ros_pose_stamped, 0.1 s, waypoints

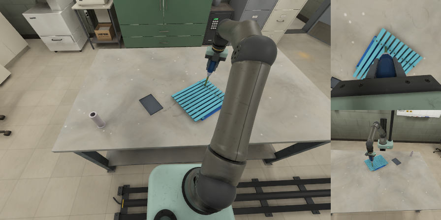R 663 -144 171, 1 0 -100, -29 -96 -1, 33. Base. Camera 4 149 670, 57 -1 -82, -2 -100 0
pose: {position: {x: 0.6634, y: -0.1445, z: 0.1709}, orientation: {x: -0.989, y: 0.149, z: -0.004, w: 0.003}}
gripper: {position: 0.0335}
base: {forward: 0.0000, left: 0.0000, turn_left: 0.000}

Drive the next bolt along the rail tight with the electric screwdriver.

pose: {position: {x: 0.6634, y: -0.1446, z: 0.1668}, orientation: {x: -0.989, y: 0.147, z: 0.000, w: 0.002}}
gripper: {position: 0.0235}
base: {forward: 0.0000, left: -0.0002, turn_left: 0.000}
